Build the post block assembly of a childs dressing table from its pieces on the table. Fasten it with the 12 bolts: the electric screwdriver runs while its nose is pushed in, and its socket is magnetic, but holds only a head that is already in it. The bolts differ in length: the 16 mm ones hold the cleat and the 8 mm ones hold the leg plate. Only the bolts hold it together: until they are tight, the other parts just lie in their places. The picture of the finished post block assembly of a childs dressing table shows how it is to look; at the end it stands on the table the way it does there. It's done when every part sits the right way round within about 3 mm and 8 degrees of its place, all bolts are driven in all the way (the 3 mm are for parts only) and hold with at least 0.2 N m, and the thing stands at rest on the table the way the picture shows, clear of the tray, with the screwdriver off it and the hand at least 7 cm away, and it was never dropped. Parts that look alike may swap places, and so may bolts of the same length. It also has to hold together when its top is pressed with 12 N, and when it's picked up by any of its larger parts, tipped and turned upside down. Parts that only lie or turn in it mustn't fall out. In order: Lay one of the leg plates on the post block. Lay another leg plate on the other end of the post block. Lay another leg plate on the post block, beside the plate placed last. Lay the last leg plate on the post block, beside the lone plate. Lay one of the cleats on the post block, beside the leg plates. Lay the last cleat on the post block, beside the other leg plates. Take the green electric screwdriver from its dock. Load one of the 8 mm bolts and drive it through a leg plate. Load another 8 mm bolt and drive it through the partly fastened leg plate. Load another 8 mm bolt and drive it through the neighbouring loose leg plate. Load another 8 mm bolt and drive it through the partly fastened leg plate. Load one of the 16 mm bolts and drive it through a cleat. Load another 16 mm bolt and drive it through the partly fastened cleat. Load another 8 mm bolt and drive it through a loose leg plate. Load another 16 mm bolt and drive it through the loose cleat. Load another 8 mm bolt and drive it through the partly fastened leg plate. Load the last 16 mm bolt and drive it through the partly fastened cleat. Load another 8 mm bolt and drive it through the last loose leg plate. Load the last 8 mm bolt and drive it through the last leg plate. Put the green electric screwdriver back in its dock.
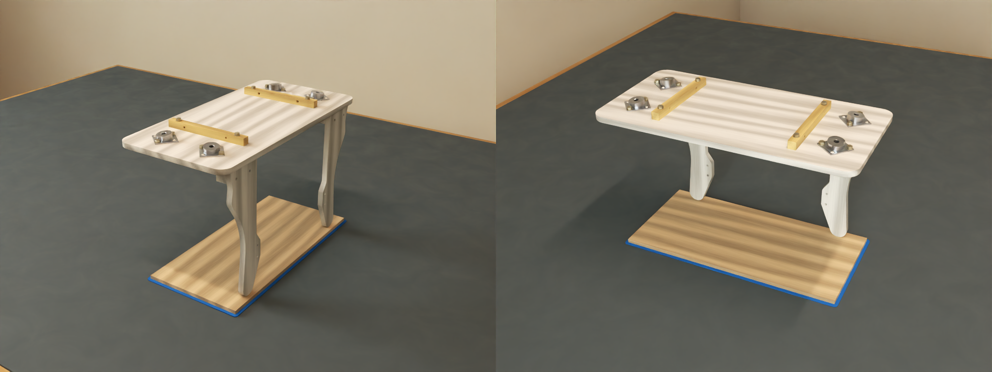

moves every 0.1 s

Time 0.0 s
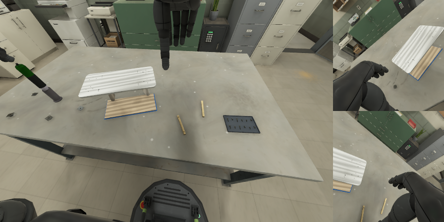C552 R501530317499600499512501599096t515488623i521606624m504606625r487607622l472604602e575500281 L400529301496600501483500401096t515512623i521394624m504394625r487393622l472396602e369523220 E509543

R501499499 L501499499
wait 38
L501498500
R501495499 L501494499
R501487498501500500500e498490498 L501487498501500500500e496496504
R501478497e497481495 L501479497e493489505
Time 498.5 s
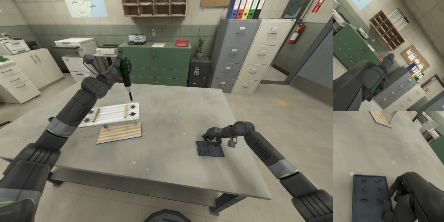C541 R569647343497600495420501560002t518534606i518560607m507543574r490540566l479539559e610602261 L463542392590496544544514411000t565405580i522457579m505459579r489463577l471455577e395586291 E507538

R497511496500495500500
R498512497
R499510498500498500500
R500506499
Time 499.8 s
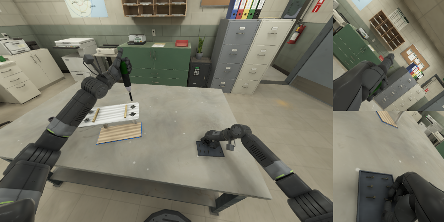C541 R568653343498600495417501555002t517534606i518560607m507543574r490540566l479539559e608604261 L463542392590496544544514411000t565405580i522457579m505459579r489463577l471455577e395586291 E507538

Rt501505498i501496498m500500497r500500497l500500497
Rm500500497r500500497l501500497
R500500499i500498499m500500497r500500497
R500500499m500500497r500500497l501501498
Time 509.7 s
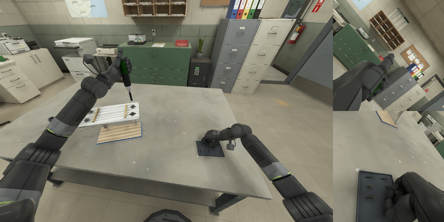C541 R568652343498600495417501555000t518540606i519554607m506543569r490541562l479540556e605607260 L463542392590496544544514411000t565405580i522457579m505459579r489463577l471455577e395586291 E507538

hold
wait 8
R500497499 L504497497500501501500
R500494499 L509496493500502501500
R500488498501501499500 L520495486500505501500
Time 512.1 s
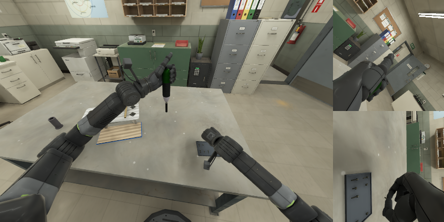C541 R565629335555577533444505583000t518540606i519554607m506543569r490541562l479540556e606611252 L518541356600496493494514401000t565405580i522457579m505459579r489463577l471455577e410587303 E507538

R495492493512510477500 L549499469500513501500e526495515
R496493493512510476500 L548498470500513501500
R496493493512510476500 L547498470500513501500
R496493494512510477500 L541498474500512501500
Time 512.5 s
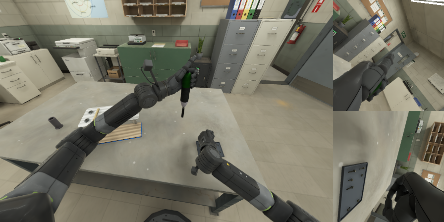C541 R564625333580550534458507590000t518540606i519554607m506543569r490541562l479540556e597616256 L537541344597496475476514404000t565405580i522457579m505459579r489463577l471455577e422586308 E507538

R496493494512510479500 L531499480500509501500
R497494495510508482500 L517498488e510494506
R497496496506506487500 L507498494
R498497498503503492500
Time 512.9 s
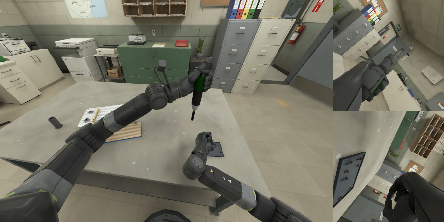C541 R563622330592525529469503595000t518541606i519554607m506543569r490541562l479540556e591618259 L546541338595496468469513406000t565405580i522457579m505459579r489463577l471455577e427584310 E507538

R499498499
hold
L499499499501500501500
hold
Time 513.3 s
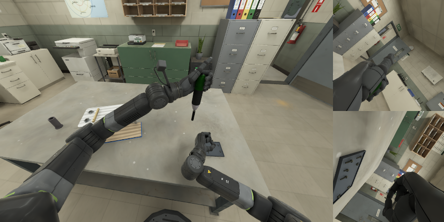C541 R562622330593522528470503595000t518541606i519554607m506543569r490541562l479540556e590618259 L546541339595496468469514406000t565405580i522457579m505459579r489463577l471455577e427584311 E507538

hold
hold
L500498498
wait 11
L503499497
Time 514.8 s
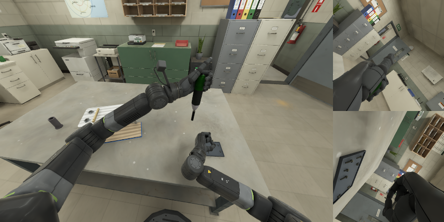C541 R563622330593522528470503595000t518541606i519554607m506543569r490541562l479540556e590618259 L546541339595496468469514406000t565405580i522457579m505459579r489463577l471455577e427584311 E507538

L510500494
L521503489501501500500
L534507484
L542513480
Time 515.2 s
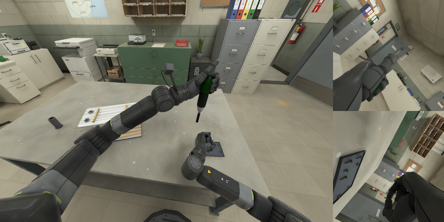C541 R563622330593522528470503595000t518541606i519554607m506543569r490541562l479540556e591618259 L553543335594496467468515406000t565405580i522457579m505459579r489463577l471455577e435588310 E507538

L543517479
L538522482
L531526485
L523529488
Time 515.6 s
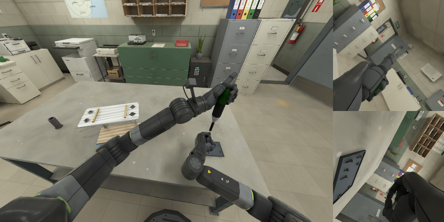C541 R562622330593522528470503595000t518541606i519554607m506543569r490541562l479540556e590618259 L568552329594496467468515406000t565405580i522457579m505459579r489463577l471455577e450599305 E507538

L516528491
Rt501501500 L509523494
L503516497
L500509498
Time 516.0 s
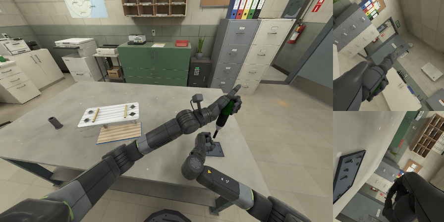C541 R562622330593522528470503595000t518541606i519554607m506543569r490541562l479540556e590618259 L573562326594496467468515406000t565405580i522457579m505459579r489463577l471455577e454604300 E507538

hold
hold
hold
hold
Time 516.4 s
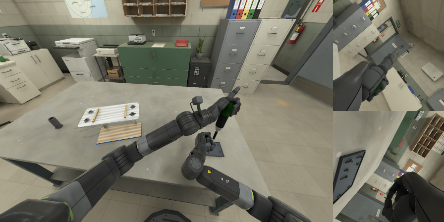C541 R562622331593522529470503595000t519541606i519554607m506543569r490541562l479540556e590618259 L573563326594496467468515406000t565405580i521457579m505459579r489463577l471455577e453605300 E507538

hold
hold
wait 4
Rt499501500
hold
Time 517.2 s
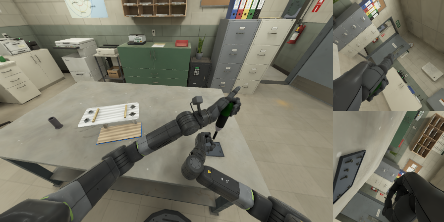C541 R562622331593522529470503595000t518541606i519554607m506543569r490541562l479540556e590618259 L573563326594496467468515406000t565405580i521457579m505459579r489463577l471455577e453605300 E507538

hold
Rt500501499
L499500499
L499503499
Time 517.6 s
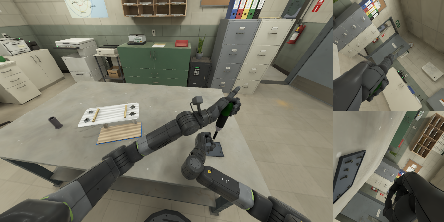C541 R562622331593522528470503595000t518541606i519554607m506543569r490541562l479540556e590618259 L573563326594496467468515406000t565405580i521457579m505459579r489463577l471455577e453605300 E507538

L498506499
L498505499
R499498499 L499504499
L499502499
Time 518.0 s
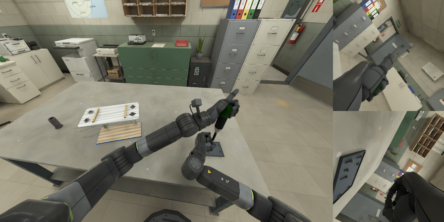C541 R562622330593522529470503595000t518541606i519554607m506543569r490541562l479540556e590618259 L573566326594496467468515406000t565405580i521457579m505459579r489463577l471455577e453606299 E507538

L499501499
L499500499
hold
L500499500
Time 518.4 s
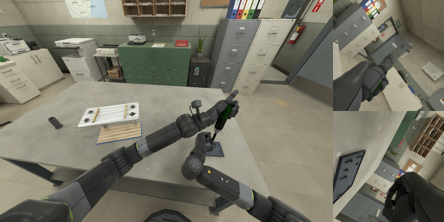C541 R562622330593522528470503595000t518541606i519554607m506543569r490541562l479540556e590618259 L573567327594496467468515406000t565405580i521457579m505459579r489463577l471455577e452606299 E507538

L500499500501499500500
L500498499501498500500
L499498499500496501500
L499498500500496501500
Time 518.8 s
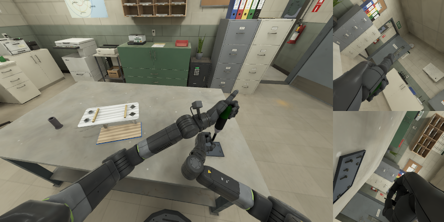C541 R562622330593522528470503595000t518541606i519554607m506543569r490541562l479540556e590618259 L574567327595496469470515406000t565405580i521457579m505459578r489463577l471455577e454608297 E507538

L498499499
L498498498501503500500
Ri500498499 L498498497501507500500
L498498497500510500500
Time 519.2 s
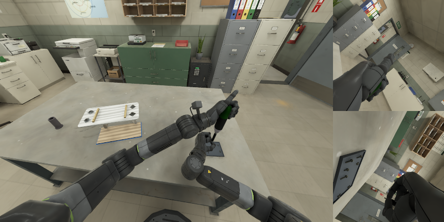C541 R562622331593522529470503595000t518541606i519554607m506543569r490541562l479540556e590618259 L573567327594496467468515406000t565405580i521457579m505459578r489463577l471455577e453606299 E507538

L498498497500509501500
L498498498
L500498498501499500500
L500498499501494500500
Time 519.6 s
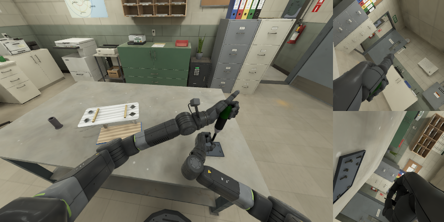C541 R563622330593522529470503595000t518540606i519554607m506543569r490541562l479540556e590618259 L573567326592496460461515409000t565405580i521457579m505459578r489463577l471455577e449600304 E507538

L500498501500493500500
L499498501
hold
hold
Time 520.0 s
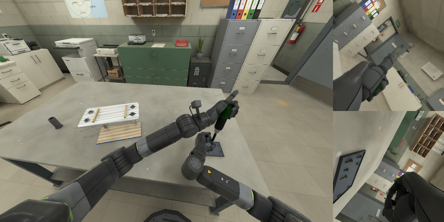C541 R562622331593522529470503595000t518540606i519554607m506543569r490541562l479540556e590618259 L573567327594496467468515407000t565405580i521457579m505459578r489463577l471455577e452606299 E507538

hold
hold
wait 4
L500498500501498500500
L501497500501494500500
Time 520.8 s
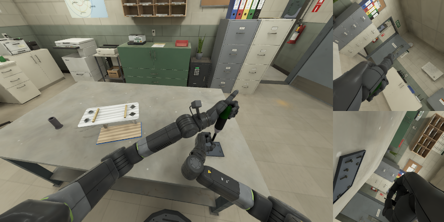C541 R562622330593522529470503595000t518540606i519554607m506543569r490541562l479540556e590618259 L573567327594496467468515406000t565405580i521457579m505459578r489463577l471455577e453607299 E507538

L501498500500491501500e518519479
L500498501500491500500
L498497500e505506493
L498498497500505500500
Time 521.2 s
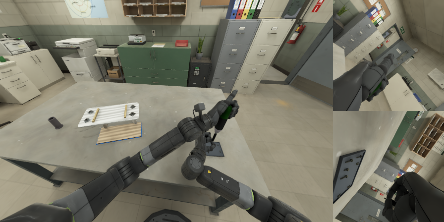C541 R562622331593522528470503595000t518540606i519554607m506543569r490541562l479540556e590618259 L574567328597496477478515404000t565405580i521457579m505459578r489463577l471455577e458613292 E507538

L497498495501514500500
L496498494500520500500
L495498495500519501500r500500495
L496498498499509501500
